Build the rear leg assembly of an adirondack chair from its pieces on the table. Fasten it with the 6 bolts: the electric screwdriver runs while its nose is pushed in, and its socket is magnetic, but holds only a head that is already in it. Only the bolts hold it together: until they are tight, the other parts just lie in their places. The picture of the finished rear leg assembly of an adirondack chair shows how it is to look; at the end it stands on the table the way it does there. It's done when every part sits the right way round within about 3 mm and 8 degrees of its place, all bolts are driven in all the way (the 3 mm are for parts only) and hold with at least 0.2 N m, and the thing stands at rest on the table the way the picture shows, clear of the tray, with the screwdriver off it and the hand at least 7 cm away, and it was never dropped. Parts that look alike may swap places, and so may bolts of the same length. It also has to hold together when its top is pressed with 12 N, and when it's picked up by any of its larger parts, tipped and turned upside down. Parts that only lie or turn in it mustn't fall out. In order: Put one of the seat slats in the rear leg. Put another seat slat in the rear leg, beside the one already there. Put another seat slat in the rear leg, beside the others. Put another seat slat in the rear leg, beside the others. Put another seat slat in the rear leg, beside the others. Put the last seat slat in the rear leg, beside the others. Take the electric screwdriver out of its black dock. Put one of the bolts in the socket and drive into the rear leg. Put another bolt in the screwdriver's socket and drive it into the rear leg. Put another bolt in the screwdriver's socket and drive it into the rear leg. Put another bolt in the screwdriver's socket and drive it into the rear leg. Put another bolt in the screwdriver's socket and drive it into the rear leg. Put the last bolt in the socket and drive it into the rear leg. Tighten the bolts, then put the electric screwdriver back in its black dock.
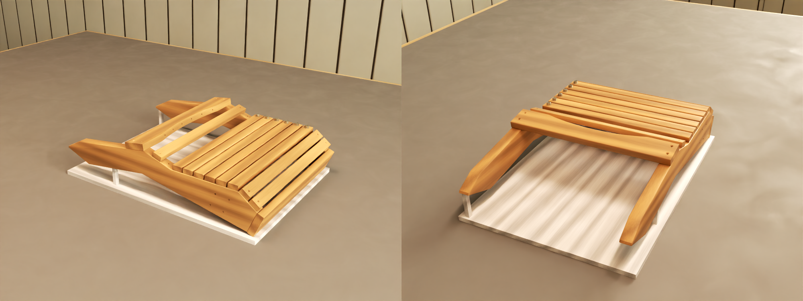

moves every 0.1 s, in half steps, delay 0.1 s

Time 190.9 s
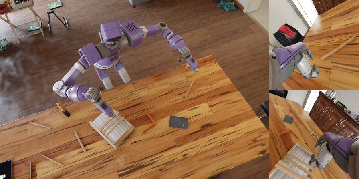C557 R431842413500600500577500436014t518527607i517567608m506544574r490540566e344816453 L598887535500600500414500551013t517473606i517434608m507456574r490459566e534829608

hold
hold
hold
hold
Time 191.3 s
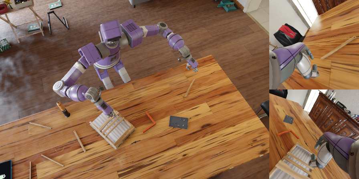C557 R431842413500600500577500436014t518527607i517567608m506544574r490540566e345816453 L598887535500600500414500551013t517473606i517434608m507456574r490459566e534829609

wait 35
L499502493499500501500
L497510479493500504500
L494518460488500508500
L488528438482498510500
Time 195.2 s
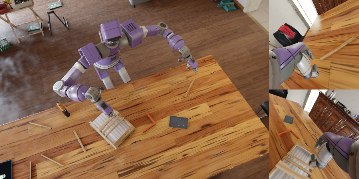C557 R431842413500600500577500436014t518527607i517567608m506544574r490540566e345816453 L597889532498600497414500551013t517473606i517434608m507456574r490459566e534833606

L484532425478498511500
L483534418475498514500
L485532420475500514500
L485534420475500514500
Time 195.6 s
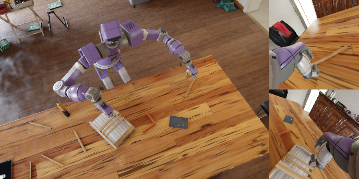C557 R431842413500600500577500436014t518527607i517567608m506544574r490540566e345816453 L595894518490598484413500550013t517473606i517434608m507456574r490459566e533842599

L485536423475498511500
L487536428478498511500
L489536446484498509500
L496528469490498504500
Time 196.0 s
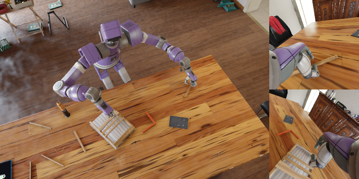C557 R431842413500600500577500436014t518527607i517567608m506544574r490540566e345816453 L591902500480592466413499550013t517473606i517433608m507456574r490459566e531852585

L498524489496500501500
L500522497
L499520499
L500512500
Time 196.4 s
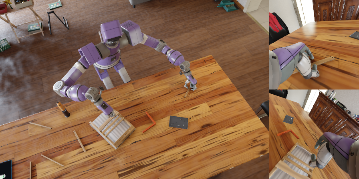C557 R431842413500600500577500436014t518527607i517567608m506544574r490540566e345816453 L591907497479591464413500549013t517473606i517433608m507456574r490459566e530854582

hold
hold
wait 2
L500502500
L500508500
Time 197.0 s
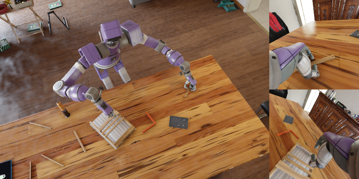C557 R431842413500600500577500436014t518527607i517567608m506544574r490540566e345816453 L591908498479591464413500549013t517473606i517433608m507456574r490459566e530854582

L500512500
L501512499
L500500500
hold
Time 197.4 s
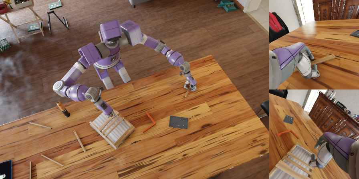C557 R430842413500600500577500436014t518527607i517567608m506544574r490540566e345816453 L591909497479591463413500549013t518473606i517434608m507456574r490459566e530855581

hold
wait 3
Lt500497500i500503500
Lt500495500i500505500
Li501505500
